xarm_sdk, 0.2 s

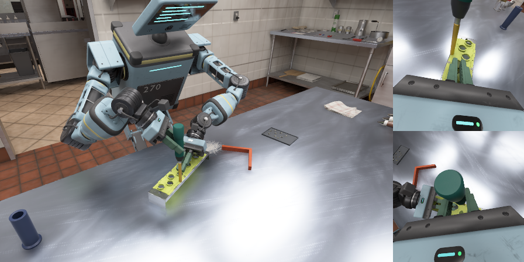R 612 -213 190, 46 55 -70, 77 -64 0, 29. L 571 -186 64, 45 -77 -45, -87 -50 0, 7. Base. Camera 1145 -542 601, -70 52 -49, 60 80 0
right.set_servo_cartesian([611.8, -212.5, 189.5, -180.0, -45.6, 50.1])
right.set_gripper_position(224)
left.set_servo_cartesian([570.8, -186.0, 64.4, -179.8, -63.0, -60.1])
left.set_gripper_position(55)
base.move(0.0, 0.0, 0.0)

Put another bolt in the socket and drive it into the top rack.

right.set_servo_cartesian([612.8, -212.5, 193.3, -180.0, -45.2, 50.1])
right.set_gripper_position(0)
left.set_servo_cartesian([571.3, -185.5, 59.6, -179.8, -62.4, -60.0])
left.set_gripper_position(66)
